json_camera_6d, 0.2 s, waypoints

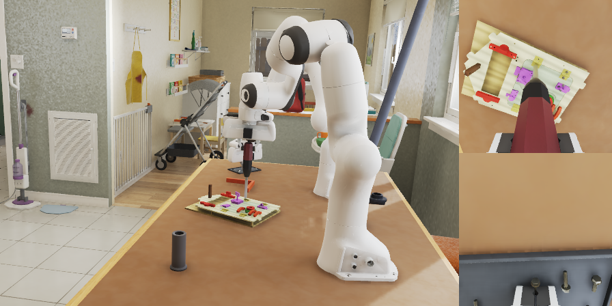R 80 72 2360, -4 98 21, 82 -9 57, 2. L 72 -21 1742, -5 98 22, 99 8 -15, 34. Camera 590, 4 -98 -22
{"right": {"position": [0.080, 0.072, 2.360], "rotation": [-0.576, -0.191, 0.795, 0.817, -0.091, 0.570], "gripper": 0.002}, "left": {"position": [0.072, -0.021, 1.742], "rotation": [0.161, -0.208, 0.965, 0.986, 0.079, -0.148], "gripper": 0.034}}

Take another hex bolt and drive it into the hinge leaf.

{"right": {"position": [0.081, 0.062, 2.358], "rotation": [-0.576, -0.192, 0.795, 0.817, -0.091, 0.570], "gripper": 0.000}, "left": {"position": [0.072, -0.019, 1.741], "rotation": [0.161, -0.208, 0.965, 0.986, 0.079, -0.148], "gripper": 0.000}}
